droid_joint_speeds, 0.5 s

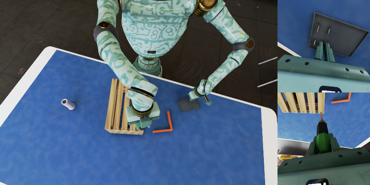R joints 106 0 -92 36 120 -96 51, 675 -54 366, 29 7 -96, -25 97 0, 34. L joints 61 56 -91 97 -136 76 44, 412 314 16, 0 0 -100, 30 -95 0, 7. Torso joints 356. Base. Camera 766 -79 910, -40 0 -92, -4 100 2

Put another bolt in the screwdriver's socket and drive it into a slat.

[-0.03, -0.01, 0.00, -0.02, -0.02, 0.03, -0.02, 0.78, -0.01, -0.01, 0.00, -0.02, 0.01, -0.01, -0.01, 1.00, -0.001, 0.000, 0.000, 0.000]
